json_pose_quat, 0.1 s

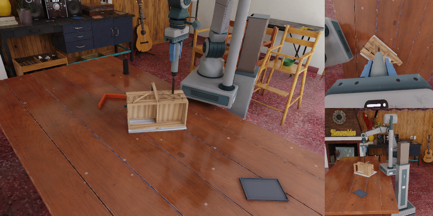R 108 465 361, 0 0 -100, 16 99 0, 35. Base. Camera -252 1337 679, 36 -77 -52, -89 -45 4
{"arm": {"position": [0.108, 0.465, 0.361], "rotation": [0.000, -0.078, -0.997, 0.002], "gripper": 0.035}, "base": [0.000, 0.000, 0.000]}

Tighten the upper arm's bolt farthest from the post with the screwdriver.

{"arm": {"rotation": [0.000, -0.050, -0.999, 0.002], "gripper": 0.000}}
